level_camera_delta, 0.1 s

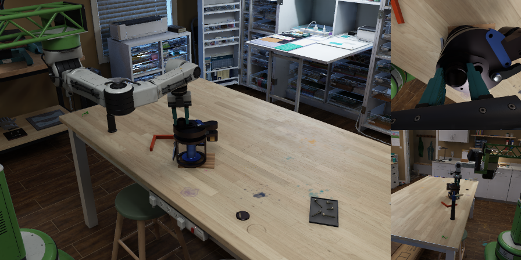R -75 700 1507, 3 100 -1, 100 -3 5, 38. Base. Camera 896, -1 44 90, 100 2 0

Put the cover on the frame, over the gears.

R499502501500500499462
